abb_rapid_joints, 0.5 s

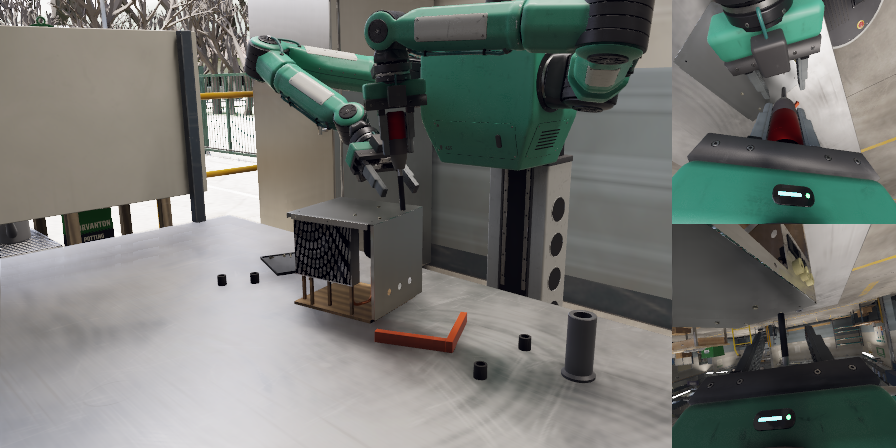R joints 102 28 -117 120 -143 15 -121, 498 86 228, 22 82 -53, -97 26 0, 60. L joints 104 31 -92 109 -76 95 128, 507 96 307, -4 6 -100, -77 63 7, 34. Torso joints 617. Camera 1343 864 438, -64 -73 -24, -75 67 -3
T_ROB_R: MoveAbsJ [102.5,28.4,-116.7,119.9,-143.0,15.1,-121.0], vmax, fine, tool0;
T_ROB_R: g_MoveTo 60.2;
T_ROB_L: MoveAbsJ [104.2,31.1,-91.9,108.6,-75.6,95.4,128.1], vmax, fine, tool0;
T_ROB_L: g_MoveTo 33.6;
Set_torso [617.0];

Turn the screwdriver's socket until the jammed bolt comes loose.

T_ROB_R: MoveAbsJ [102.5,28.4,-116.8,119.9,-142.9,15.0,-121.0], vmax, fine, tool0;
T_ROB_L: MoveAbsJ [104.0,31.0,-92.0,108.1,-75.3,95.5,127.8], vmax, fine, tool0;
T_ROB_L: g_MoveTo 0.4;
